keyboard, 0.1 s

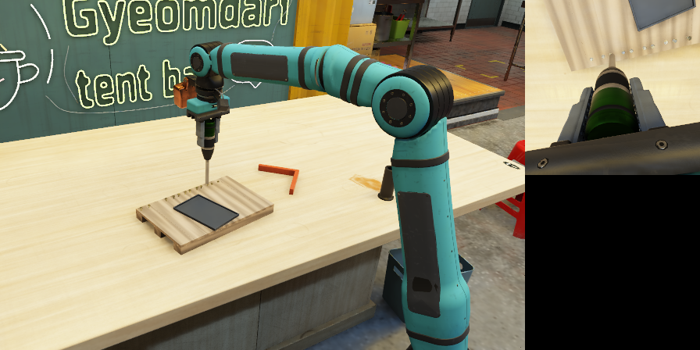R -114 551 1217, -1 100 1, -73 0 -69, 38. Base. Camera 725, 3 47 88, 100 -7 0

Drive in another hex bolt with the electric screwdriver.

> f1 x16
